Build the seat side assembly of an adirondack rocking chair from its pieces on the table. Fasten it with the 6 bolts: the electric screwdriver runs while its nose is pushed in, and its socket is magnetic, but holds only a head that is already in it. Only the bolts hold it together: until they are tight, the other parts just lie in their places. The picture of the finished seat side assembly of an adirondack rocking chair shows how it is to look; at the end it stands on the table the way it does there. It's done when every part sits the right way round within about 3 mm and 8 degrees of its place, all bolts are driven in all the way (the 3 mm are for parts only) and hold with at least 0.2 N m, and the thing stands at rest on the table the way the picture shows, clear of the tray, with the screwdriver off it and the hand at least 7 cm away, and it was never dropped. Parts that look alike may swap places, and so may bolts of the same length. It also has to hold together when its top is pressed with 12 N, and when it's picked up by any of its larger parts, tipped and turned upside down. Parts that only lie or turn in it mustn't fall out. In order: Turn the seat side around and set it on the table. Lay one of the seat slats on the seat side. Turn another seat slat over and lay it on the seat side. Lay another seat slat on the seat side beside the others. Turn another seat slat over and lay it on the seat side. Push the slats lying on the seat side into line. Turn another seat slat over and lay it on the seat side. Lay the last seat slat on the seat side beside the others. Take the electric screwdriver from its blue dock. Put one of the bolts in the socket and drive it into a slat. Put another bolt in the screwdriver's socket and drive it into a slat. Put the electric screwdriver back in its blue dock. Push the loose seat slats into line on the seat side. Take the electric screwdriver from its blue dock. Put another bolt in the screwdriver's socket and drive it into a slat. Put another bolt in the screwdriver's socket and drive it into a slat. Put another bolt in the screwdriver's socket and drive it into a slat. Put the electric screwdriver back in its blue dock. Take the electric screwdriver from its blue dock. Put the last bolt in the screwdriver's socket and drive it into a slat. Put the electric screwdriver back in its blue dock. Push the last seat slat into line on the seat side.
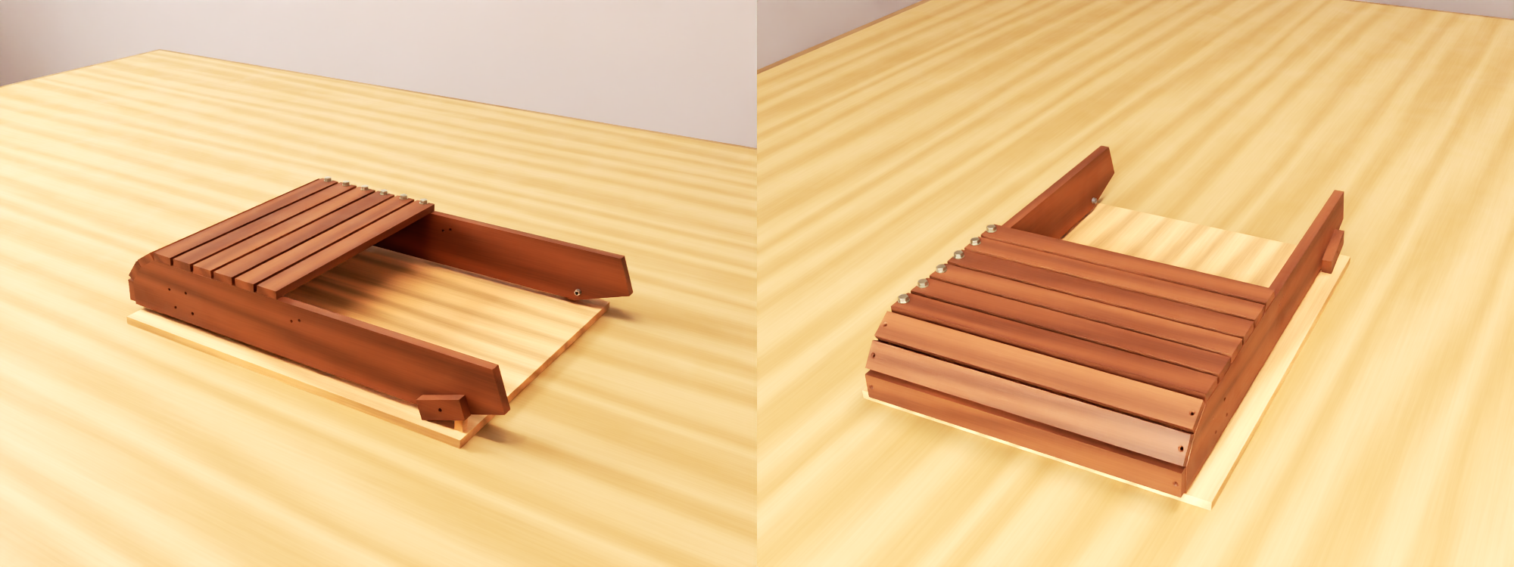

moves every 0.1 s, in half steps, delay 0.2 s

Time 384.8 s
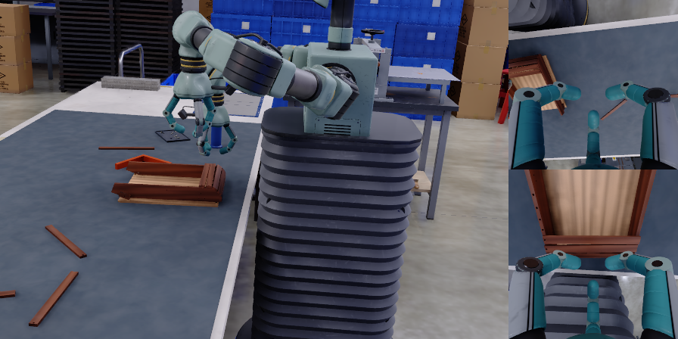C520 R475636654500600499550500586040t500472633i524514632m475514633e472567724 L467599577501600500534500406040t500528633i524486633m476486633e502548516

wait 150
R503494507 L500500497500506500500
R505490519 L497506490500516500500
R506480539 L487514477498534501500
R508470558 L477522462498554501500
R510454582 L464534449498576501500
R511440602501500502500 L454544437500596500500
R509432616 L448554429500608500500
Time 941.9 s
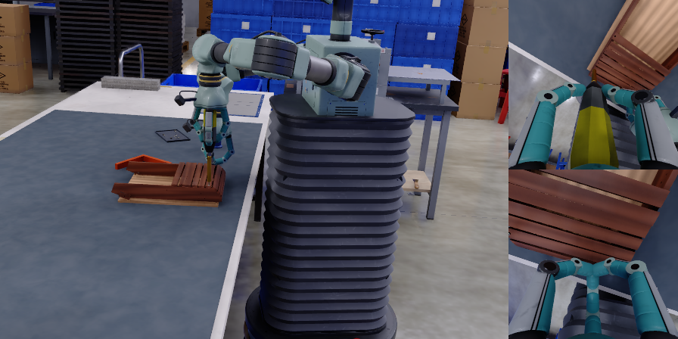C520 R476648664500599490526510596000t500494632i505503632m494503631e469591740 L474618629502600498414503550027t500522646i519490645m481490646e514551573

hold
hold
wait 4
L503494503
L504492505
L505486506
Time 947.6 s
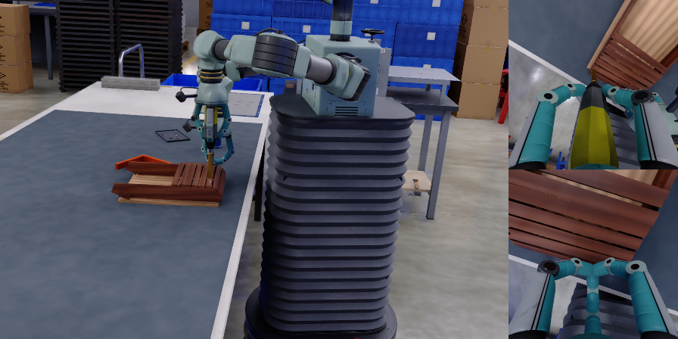C520 R476648664500599490526510596000t500494632i505503632m494503631e469591740 L475615629502600498414503550027t500522646i519490646m481490646e514550574

hold
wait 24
L501496502
L500498503
L498502501
L498506501
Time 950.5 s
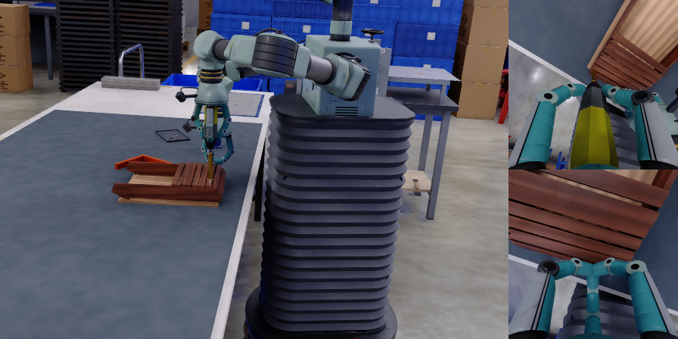C520 R476648664500599490526510596000t500494632i505503632m494503631e469591740 L475615629502600498414503550027t500522646i519490646m481490646e514550574

L500506500
L500504500
L500502500
hold
hold
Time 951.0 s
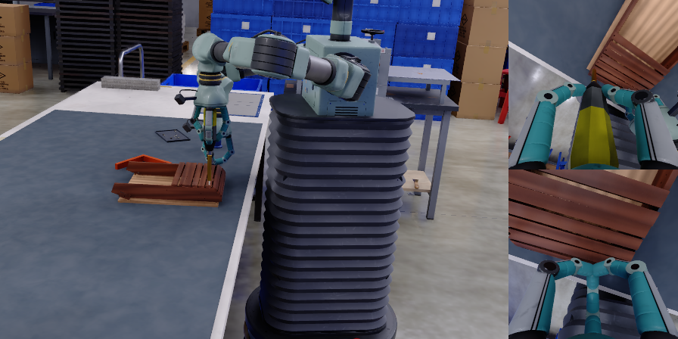C520 R476648664500599490526510596000t500494632i505503632m494503631e469591740 L474617629502600498414503550027t500522646i519490646m481490646e514551574

L501498502
hold
hold
L503494503
hold
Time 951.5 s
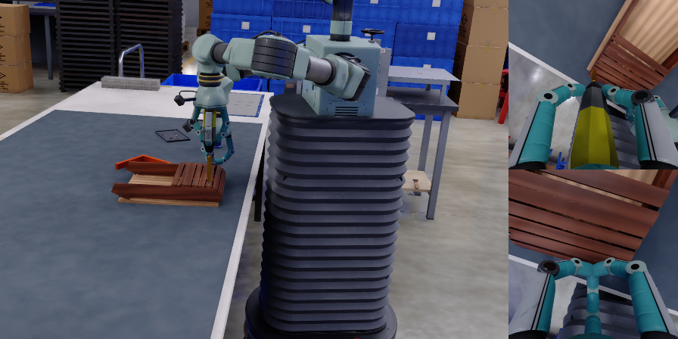C520 R476648664500599490526510596000t500494632i505503632m494503631e469591740 L474618629502600498414503550027t500522646i519490645m481490646e514551574

hold
Li470522476
hold
hold
hold
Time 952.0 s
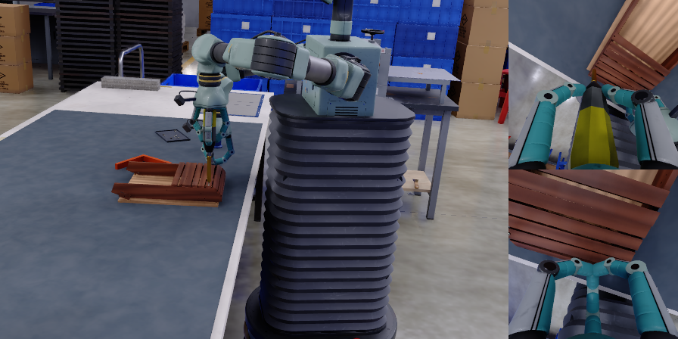C520 R476648664500599490526510596000t500494632i505503632m494503631e469591740 L474618629502600498414503550027t500522646i519490646m481490646e514551574

L501496502
L501498502
hold
hold
hold
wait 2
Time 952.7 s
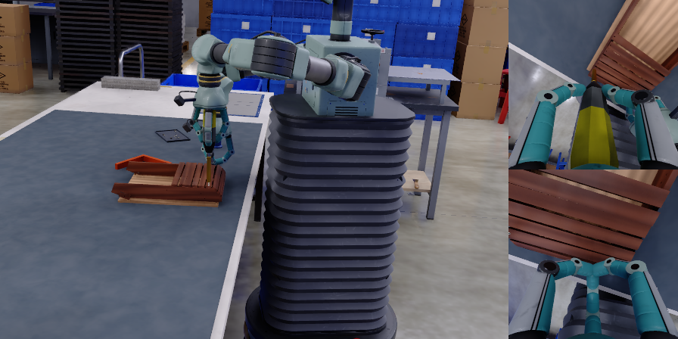C520 R476648664500599490526510596000t500494632i505503632m494503631e469591740 L474618629502600498414503550027t500522646i519490646m481490646e514551574

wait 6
L503496503
hold
L503498503
L501500502
hold
L501500502
hold
L503498503
hold
